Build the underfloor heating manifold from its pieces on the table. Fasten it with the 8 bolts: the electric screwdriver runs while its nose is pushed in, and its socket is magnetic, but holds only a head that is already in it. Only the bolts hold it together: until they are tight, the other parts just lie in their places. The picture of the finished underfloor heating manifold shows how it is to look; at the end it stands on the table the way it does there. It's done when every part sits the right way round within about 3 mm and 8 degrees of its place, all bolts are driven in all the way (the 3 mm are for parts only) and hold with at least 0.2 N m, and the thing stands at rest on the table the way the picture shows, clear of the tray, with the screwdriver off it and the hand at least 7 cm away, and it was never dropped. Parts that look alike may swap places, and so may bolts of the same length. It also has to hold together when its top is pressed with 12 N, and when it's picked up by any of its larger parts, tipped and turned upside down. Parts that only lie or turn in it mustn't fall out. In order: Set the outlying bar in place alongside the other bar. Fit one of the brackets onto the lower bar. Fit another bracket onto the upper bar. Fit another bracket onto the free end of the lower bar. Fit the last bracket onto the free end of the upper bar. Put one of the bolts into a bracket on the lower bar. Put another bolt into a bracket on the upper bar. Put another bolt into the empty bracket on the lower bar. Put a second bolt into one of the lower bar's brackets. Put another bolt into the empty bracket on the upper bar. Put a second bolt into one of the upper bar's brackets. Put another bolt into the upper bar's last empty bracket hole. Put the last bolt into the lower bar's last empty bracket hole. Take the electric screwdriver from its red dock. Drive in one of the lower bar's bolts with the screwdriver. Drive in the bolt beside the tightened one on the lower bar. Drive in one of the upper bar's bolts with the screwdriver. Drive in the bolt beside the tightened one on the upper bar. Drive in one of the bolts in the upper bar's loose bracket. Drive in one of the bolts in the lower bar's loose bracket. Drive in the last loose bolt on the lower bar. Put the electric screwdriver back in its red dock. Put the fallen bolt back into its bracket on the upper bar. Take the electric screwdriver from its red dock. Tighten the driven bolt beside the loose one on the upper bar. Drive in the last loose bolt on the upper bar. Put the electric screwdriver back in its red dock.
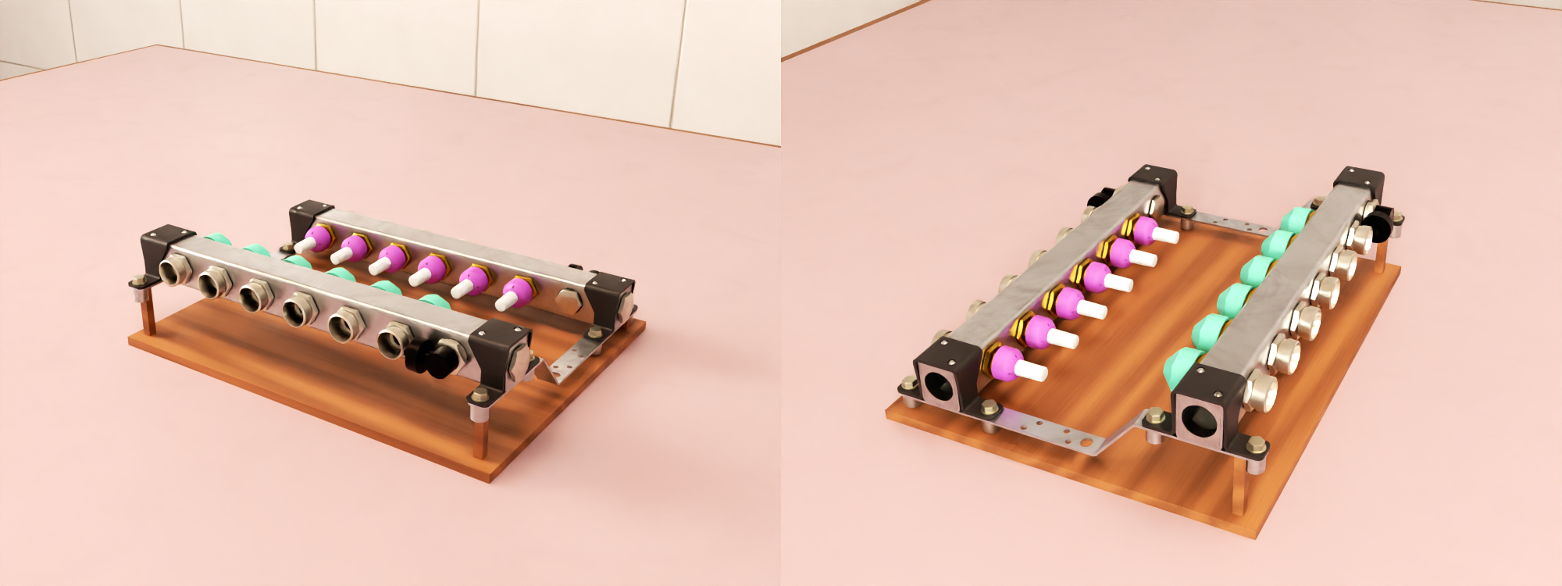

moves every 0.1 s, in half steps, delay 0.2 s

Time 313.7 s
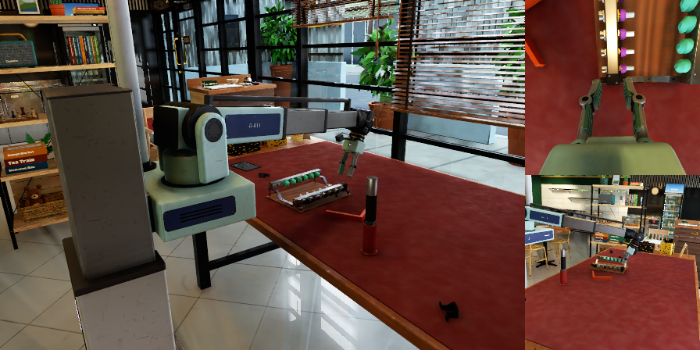C518 R578624636467591475441501581037e580568630

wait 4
B500498500
B500493500
B500484500
B500475500
B500466500
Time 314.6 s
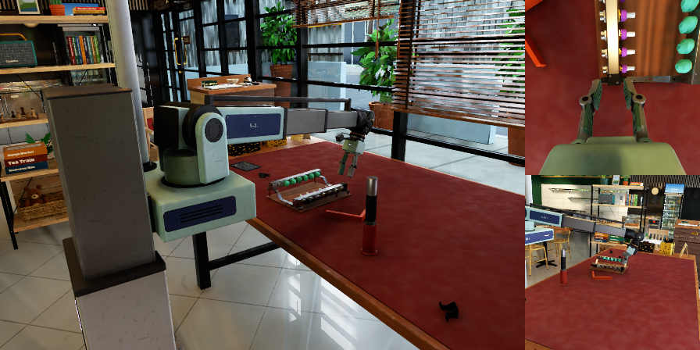C518 R578624635467591475441501581037e581568630

B500459499
B500452499
B500446500
B501440500
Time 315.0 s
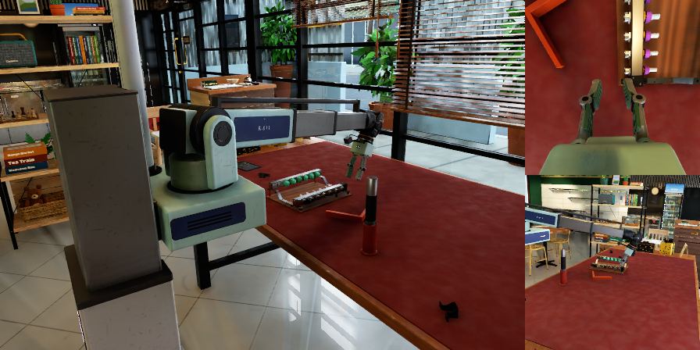C518 R585624623467591475441501581037e588568618

B501436499
B500433499
B500431500
B500430500
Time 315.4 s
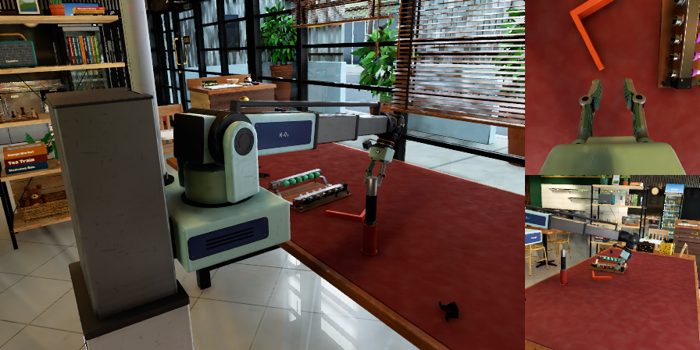C518 R599624601467591475441501581037e601568595

B500430499
B500432499
B501434499
B501438500
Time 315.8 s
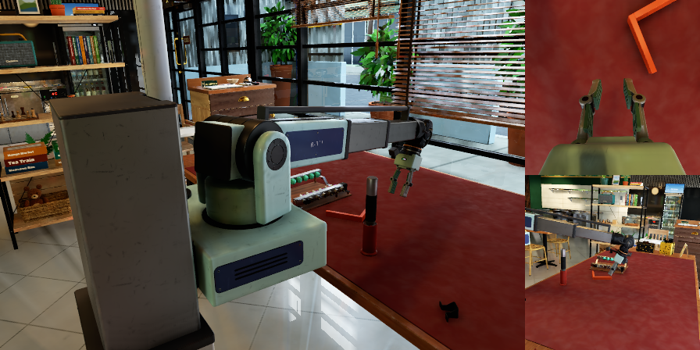C518 R616623571466591475441500581037e621568562

B500442500
B500448500
B500454499
B500462499
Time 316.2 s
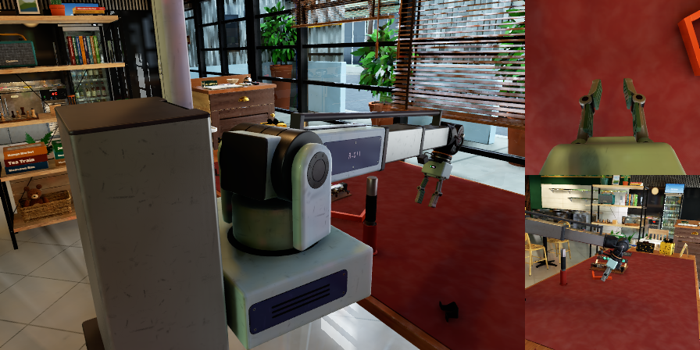C518 R628623550466591475441500581037e631568545

B501470500
B501478500
B500486500
hold
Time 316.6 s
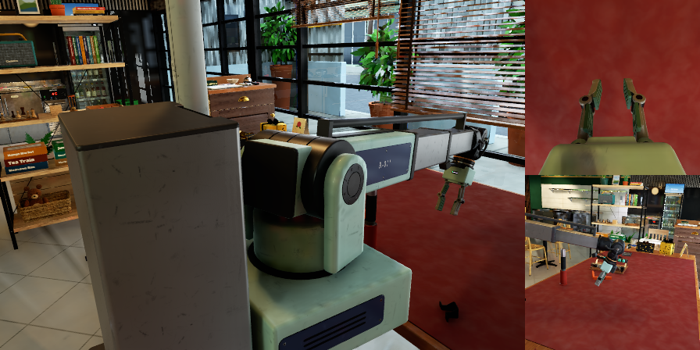C518 R638623534466591475442500581037e641568528

hold
hold
hold
hold
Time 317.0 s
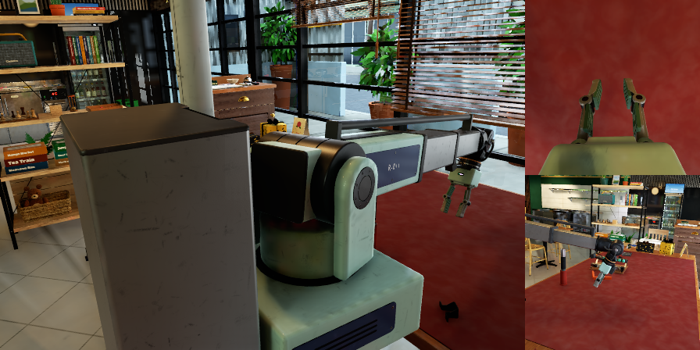C518 R639624532466591475442500581037e642568527

hold
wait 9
R498500498
R493500484
R486498465500502500506
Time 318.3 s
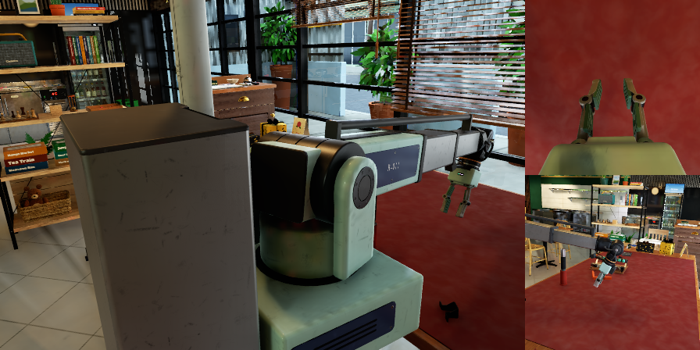C518 R639623532466591475442501581037e642568527

R474496434500508502500
R464496407502514504500
R455496387502524506500
R452496375501530508500
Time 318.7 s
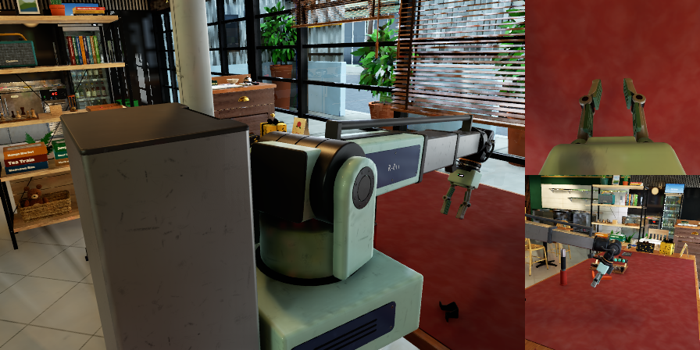C518 R637623528466591476442500582042e640568523

R449496368501536510500
R449496366499538510500
R447496364499538512500
R449498364499536512500
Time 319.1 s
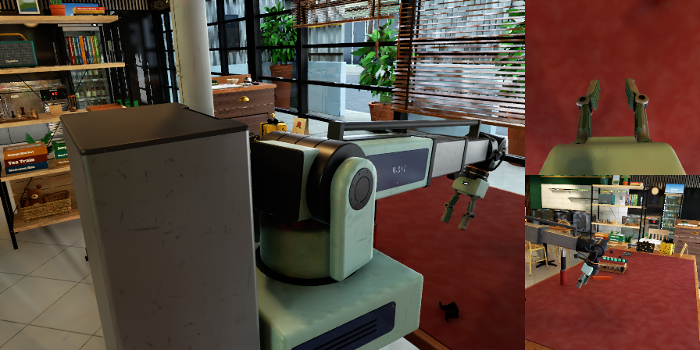C518 R630623509460590482455498589043e635568501

R449498364497536514500
R449498364497536516500
R449498366497536516500
R449502364495536516500
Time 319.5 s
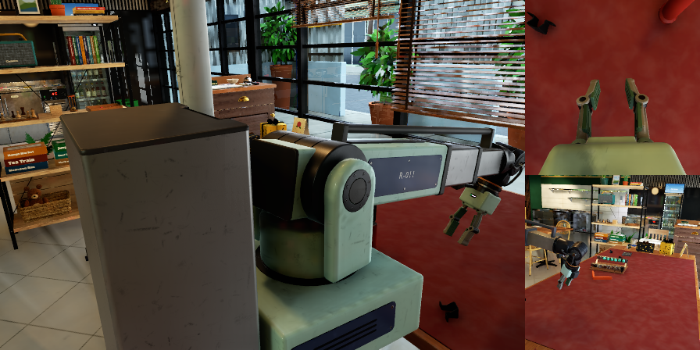C518 R622623487451587491475495597043e630569477

R447506364495534518500
R447510366493534518500
R450518372493530518500
R454526383493526516500
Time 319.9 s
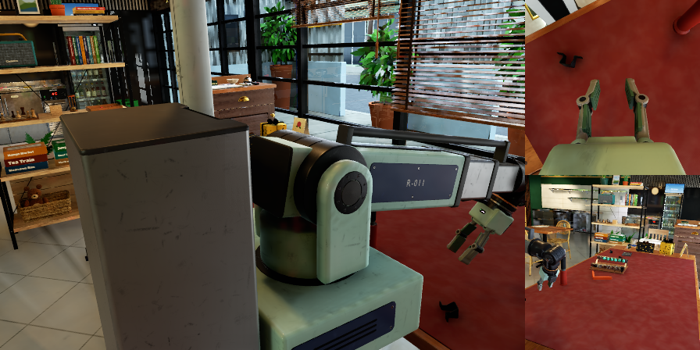C518 R614623466443582500495496600043e625571453

R462534403495518512500
R471540426497512508500
R483544453498506504500
R492542473
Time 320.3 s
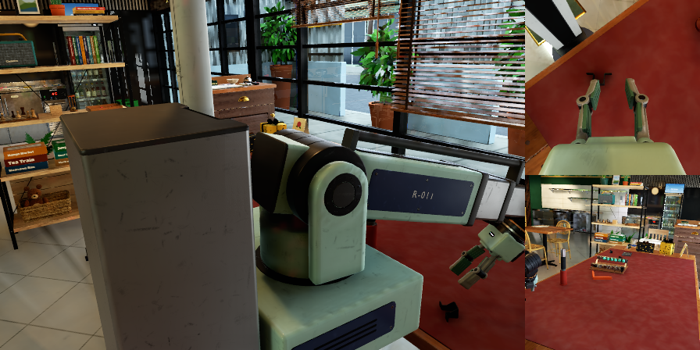C518 R606626447436577507510499599043e620576432

R497530488
hold
hold
hold
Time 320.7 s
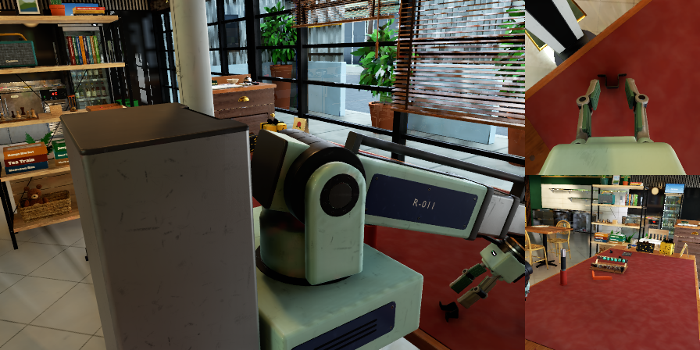C518 R604633441435576508513500599043e619582427

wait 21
R500502500
R500510500
R500522500500500502500
R500528500
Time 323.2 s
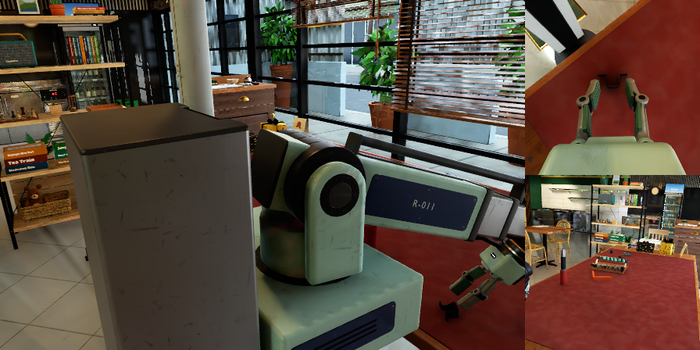C518 R604634441435576508513500599043e619582427

R500530500
R500528500
R502522500
R502516500
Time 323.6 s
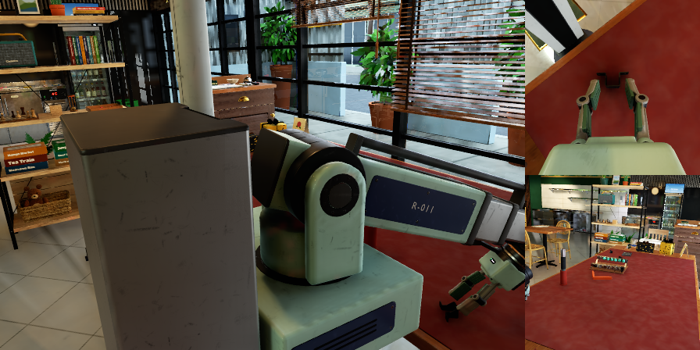C518 R604637440435575508513501599043e619585427

R500510500
R500506500
R500504500
R500502500500500500460
